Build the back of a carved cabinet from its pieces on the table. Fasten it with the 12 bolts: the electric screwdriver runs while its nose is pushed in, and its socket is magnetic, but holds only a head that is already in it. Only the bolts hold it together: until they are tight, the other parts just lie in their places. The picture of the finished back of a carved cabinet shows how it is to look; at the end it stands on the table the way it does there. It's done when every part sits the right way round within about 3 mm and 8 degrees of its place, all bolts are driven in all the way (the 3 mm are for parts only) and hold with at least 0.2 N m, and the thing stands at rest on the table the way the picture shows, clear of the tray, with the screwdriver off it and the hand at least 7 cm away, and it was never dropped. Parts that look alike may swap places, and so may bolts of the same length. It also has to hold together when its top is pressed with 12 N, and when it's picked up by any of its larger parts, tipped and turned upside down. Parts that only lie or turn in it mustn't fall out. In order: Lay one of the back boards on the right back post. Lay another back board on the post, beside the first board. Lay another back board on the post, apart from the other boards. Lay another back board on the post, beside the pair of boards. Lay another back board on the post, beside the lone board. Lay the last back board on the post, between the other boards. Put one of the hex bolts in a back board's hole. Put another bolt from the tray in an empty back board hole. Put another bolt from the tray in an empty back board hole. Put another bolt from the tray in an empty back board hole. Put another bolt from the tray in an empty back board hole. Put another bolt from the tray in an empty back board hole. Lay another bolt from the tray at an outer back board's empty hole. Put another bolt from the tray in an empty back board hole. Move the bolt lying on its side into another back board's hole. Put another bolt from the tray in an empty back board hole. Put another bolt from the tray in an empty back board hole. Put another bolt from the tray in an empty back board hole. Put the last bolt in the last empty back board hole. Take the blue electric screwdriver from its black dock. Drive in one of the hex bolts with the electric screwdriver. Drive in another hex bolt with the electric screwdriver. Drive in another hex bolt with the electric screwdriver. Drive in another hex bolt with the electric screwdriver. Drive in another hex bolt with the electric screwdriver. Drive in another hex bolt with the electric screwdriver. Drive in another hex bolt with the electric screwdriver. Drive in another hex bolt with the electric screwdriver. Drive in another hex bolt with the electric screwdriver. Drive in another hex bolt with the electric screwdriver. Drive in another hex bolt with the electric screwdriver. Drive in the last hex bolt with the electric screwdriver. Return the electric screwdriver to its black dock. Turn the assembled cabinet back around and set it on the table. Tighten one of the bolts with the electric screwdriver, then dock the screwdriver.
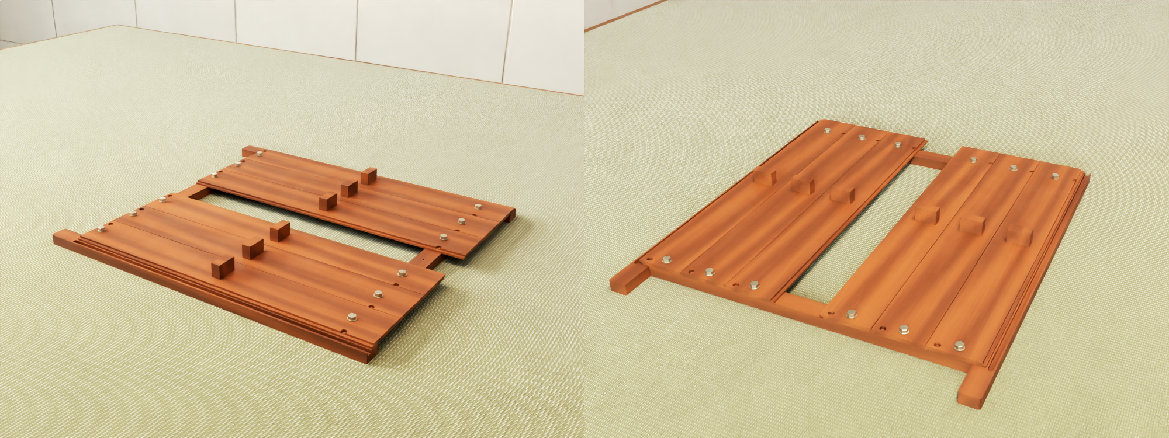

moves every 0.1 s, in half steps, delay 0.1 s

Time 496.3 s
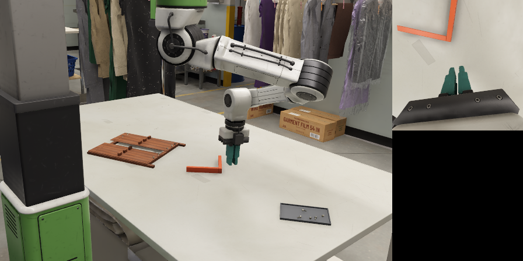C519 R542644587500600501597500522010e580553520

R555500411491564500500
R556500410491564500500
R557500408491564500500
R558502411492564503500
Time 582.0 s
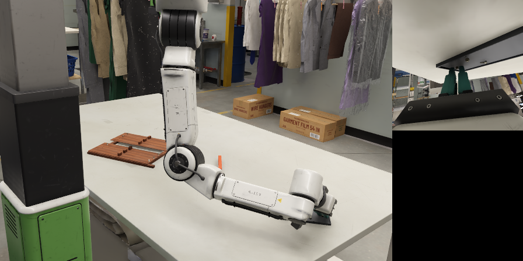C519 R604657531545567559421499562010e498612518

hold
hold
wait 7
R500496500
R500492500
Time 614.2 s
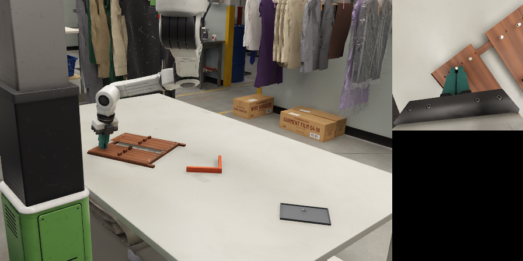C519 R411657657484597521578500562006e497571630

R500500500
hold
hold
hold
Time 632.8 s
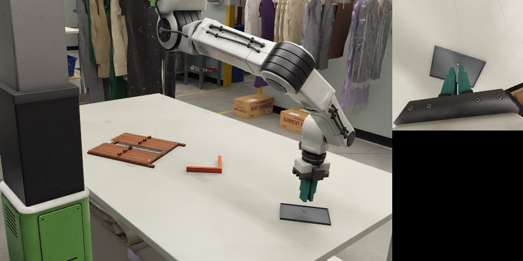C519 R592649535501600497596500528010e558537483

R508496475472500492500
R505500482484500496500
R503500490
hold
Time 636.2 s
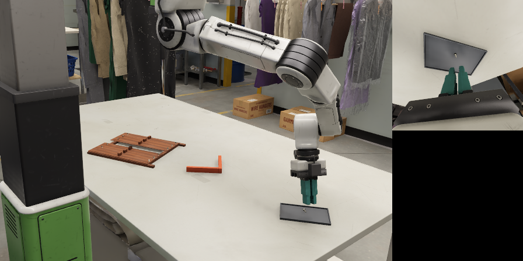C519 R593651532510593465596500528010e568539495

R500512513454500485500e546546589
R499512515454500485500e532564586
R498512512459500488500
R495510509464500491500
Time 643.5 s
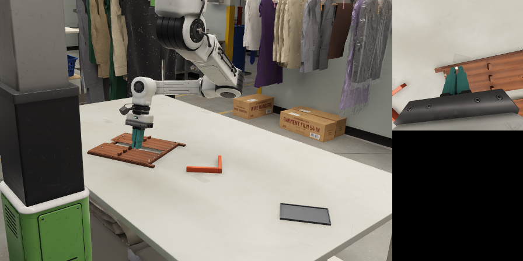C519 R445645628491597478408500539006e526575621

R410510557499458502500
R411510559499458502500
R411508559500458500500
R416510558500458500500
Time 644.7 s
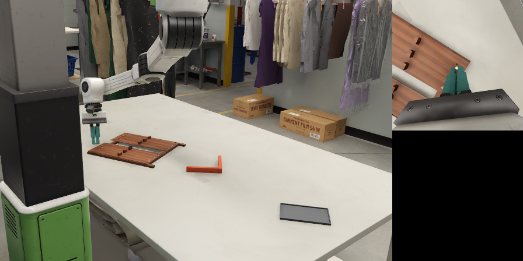C519 R404652654507596474404499472006e465566628

hold
hold
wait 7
R501502498
R502504496
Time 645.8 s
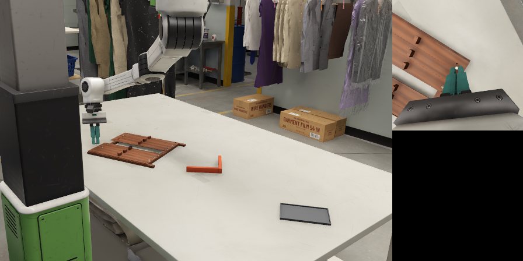C519 R404652654507596474404499472006e465566628

R502506492
R503508490
R503508490
R502508492
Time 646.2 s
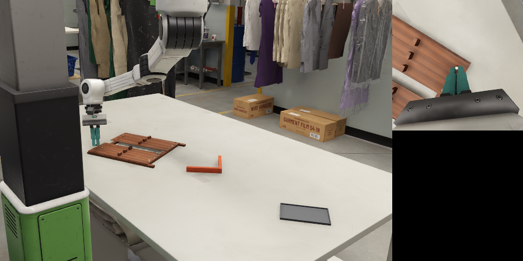C519 R405654653507596474404499472006e466567628

R500508496
hold
R500502500
R502502501
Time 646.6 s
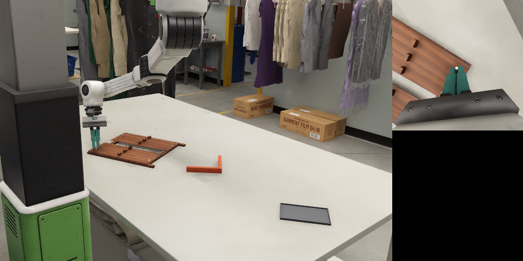C519 R405655652507596474404499472006e466567628

hold
R500502500
hold
hold
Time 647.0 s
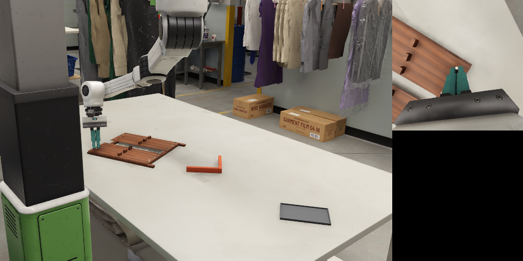C519 R405656652507596474404499472006e466568627

R500500500
R500502500
hold
R500502500
R500502500
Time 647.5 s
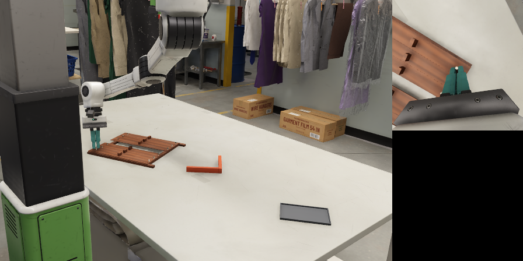C519 R405656652507596474404499472006e466568627

R498502499
hold
R500500500
hold
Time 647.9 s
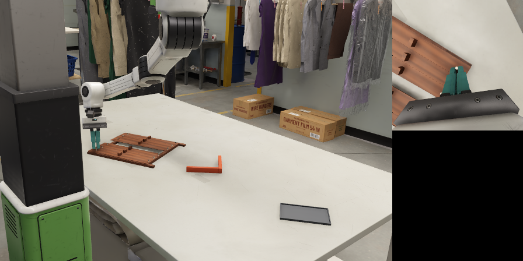C519 R405656652507596474404499472006e465568627

hold
hold
hold
hold
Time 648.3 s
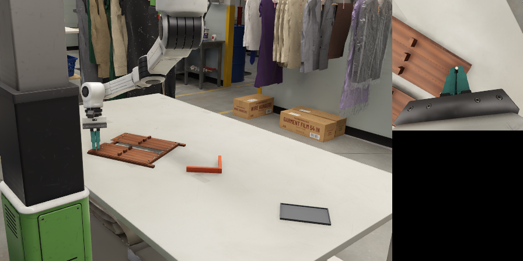C519 R405656652507596474404499472006e465568627

hold
hold
hold
hold
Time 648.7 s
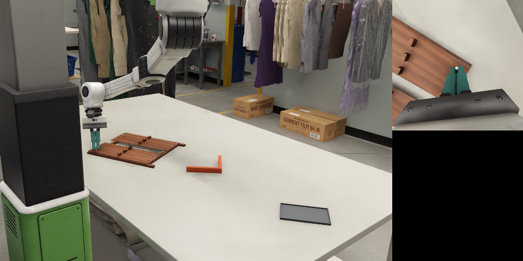C519 R405656652507596474404499472006e465568627

hold
hold
hold
hold
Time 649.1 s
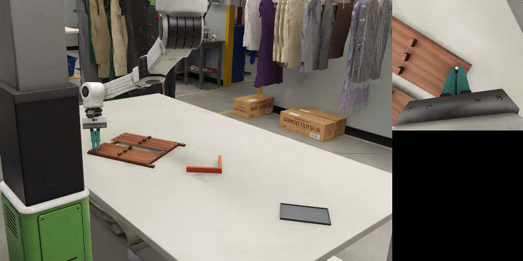C519 R405656652507596474404499472006e465568627

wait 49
R500500500500500500515
R500500500500500500504
hold
hold
hold
hold
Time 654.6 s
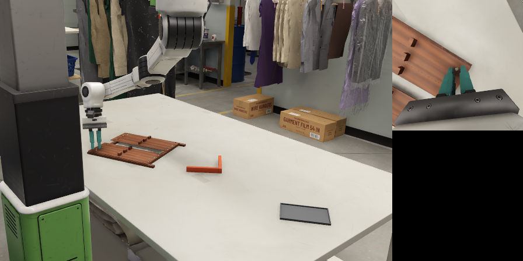C519 R405657652507596474404499472011e465568627

hold
hold
hold
hold
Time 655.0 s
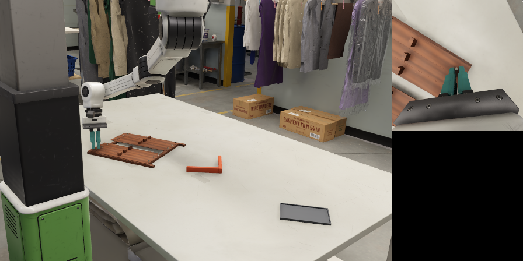C519 R405657652507596474404499472010e465568627

hold
hold
hold
R500494500
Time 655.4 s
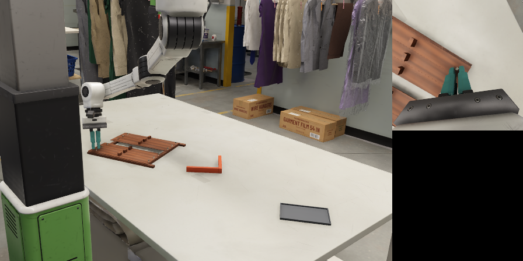C519 R405657652507596474404499472010e465568627

R500482500e500488500
R500468500e499470497
R500454500e496454498
R501446498e498444499
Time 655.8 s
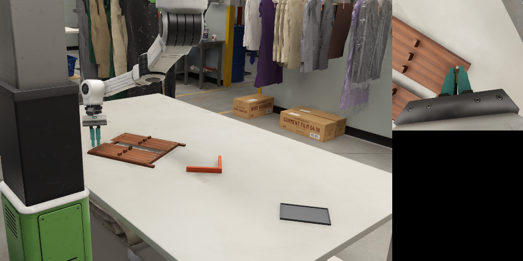C519 R405653652507596474404499472010e465565627

R501440498e498438499
R500436500e497436496
R500438500e496438491
R501446498e495442488
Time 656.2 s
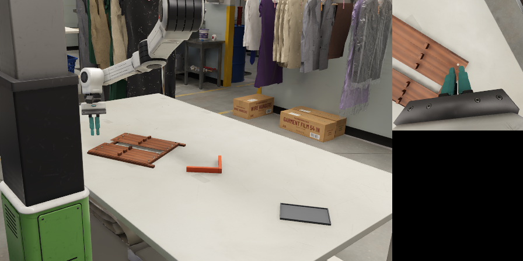C519 R405640652507596474404500472010e466552628

R501456498e494452486
R501470498e492466485
Re494482486
hold
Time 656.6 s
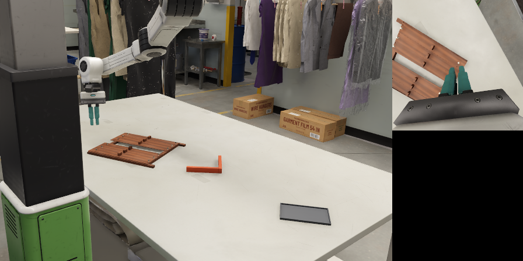C519 R404630652507596474404500472010e466543628

hold
hold
hold
hold
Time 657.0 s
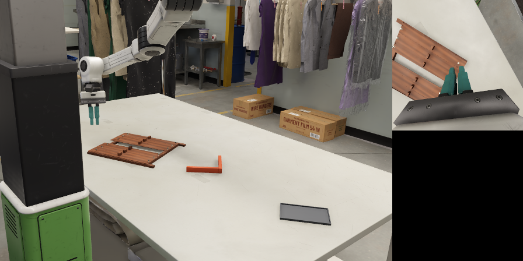C519 R405630652507596474404499472010e465542627

R500496500
R502488501504502500500
R505478503506504501500
R513462509510510503500
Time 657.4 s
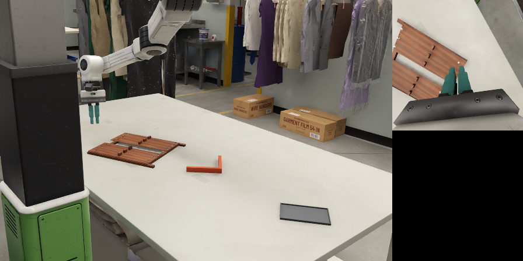C519 R405629652507597476404500473010e466542628

R522448514514516503540
R534432522517524502540
R543422529517534502540
R552424538513542500540
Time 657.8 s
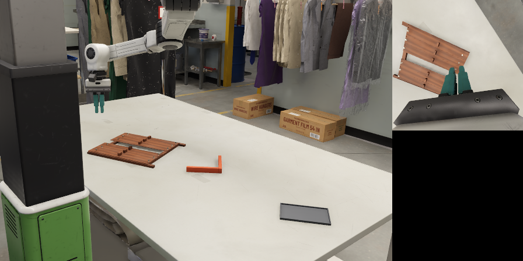C519 R410616656502599486401500487013e481537633

R556430545512546499538
R561436547510550498500e567476510
R567442548507552499500
R572448549505556498500
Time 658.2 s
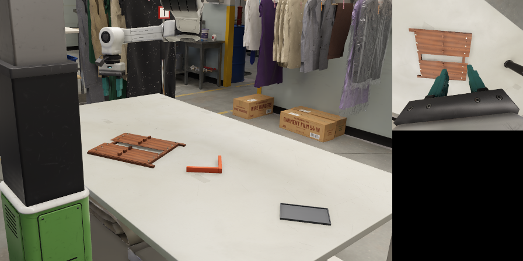C519 R423602666499600495403500523049e497530637

R573450549504558497500
R574458552504558497500
R573466554504558497500
R565480545502552496500
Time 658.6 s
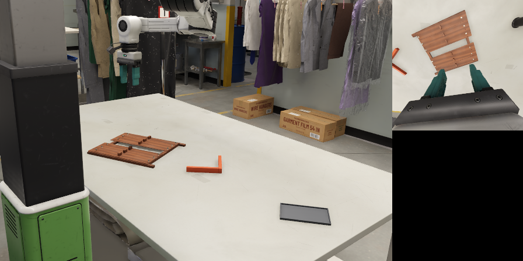C519 R439592677499600499422500562056e510525637

R550492533501542498500
R531500523500528500500
R518504514500516500500
R506504505
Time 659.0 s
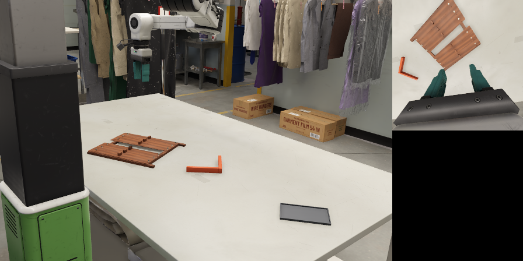C519 R449591684500600499442500581056e516524637

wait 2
R500498500
hold
B499501500
B497504500
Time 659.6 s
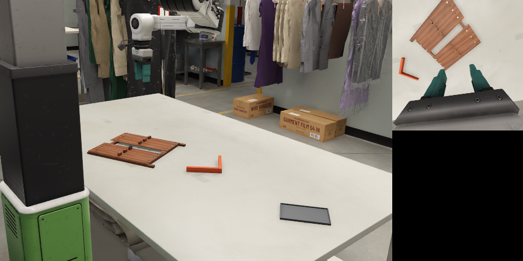C519 R449591685500600500443500582056e516524636

B495508500
B492511500
B488515500
B486519500
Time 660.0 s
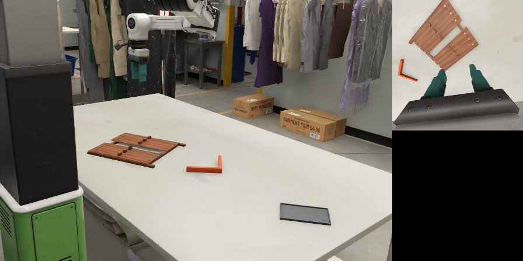C519 R443591686500600500443500582056e509524638

B483522500
B481526500
B479529500
B477531500
